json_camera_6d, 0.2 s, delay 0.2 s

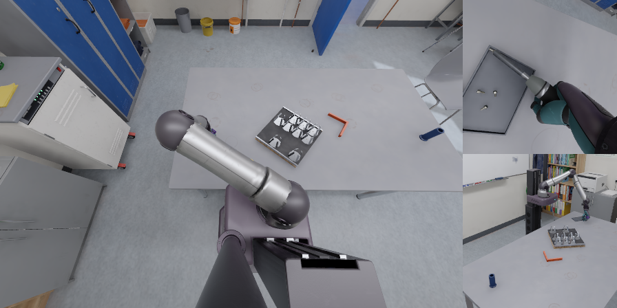R -102 -56 937, 56 54 62, -54 -32 77, 0, tips 35 64 103, 20 37 68, 5 36 68, -9 32 63, -22 31 61. Base. Camera 844, 0 -41 -91
{"arm": {"position": [-0.102, -0.056, 0.937], "rotation": [-0.621, 0.775, -0.113, -0.544, -0.323, 0.774], "gripper": 0.000, "thumb": [0.035, 0.064, 0.103], "index": [0.020, 0.037, 0.068], "middle": [0.005, 0.036, 0.068], "ring": [-0.009, 0.032, 0.063], "little": [-0.022, 0.031, 0.061]}, "base": [0.000, 0.000, 0.000]}

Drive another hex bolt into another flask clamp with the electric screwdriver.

{"arm": {"position": [-0.098, -0.060, 0.930], "rotation": [-0.629, 0.769, -0.110, -0.474, -0.267, 0.839], "gripper": 0.000, "thumb": [0.034, 0.066, 0.101], "index": [0.020, 0.044, 0.058], "middle": [0.005, 0.044, 0.061], "ring": [-0.009, 0.042, 0.055], "little": [-0.022, 0.039, 0.048]}, "base": [0.000, 0.000, 0.000]}
